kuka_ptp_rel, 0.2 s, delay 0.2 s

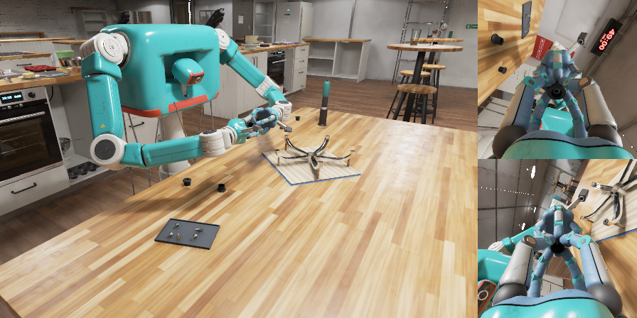R joints 23 26 -33 97 -64 50 -55, 404 -8 192, 0 100 0, -39 0 -92, 17, tips 0 -14 123, 14 0 123, 0 17 123, -17 0 123. L joints 34 38 -52 96 -37 37 -27, 406 8 190, 0 -100 0, 93 0 37, 19, tips 0 13 122, 14 0 122, 0 -19 122, -17 0 122. Torso joints 468. Base. Camera 926 -860 512, -51 76 -41, 83 56 0

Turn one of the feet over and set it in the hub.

R: GRIP(23.7)
R: SET_thumb({thumb_x 0.0, thumb_y -2.9, thumb_z 0.5})
R: SET_index({index_x 2.7, index_y 0.0, index_z 0.4})
R: SET_middle({middle_x 0.0, middle_y 3.2, middle_z 0.6})
R: SET_ring({ring_x -3.0, ring_y 0.0, ring_z 0.6})
L: GRIP(3.1)
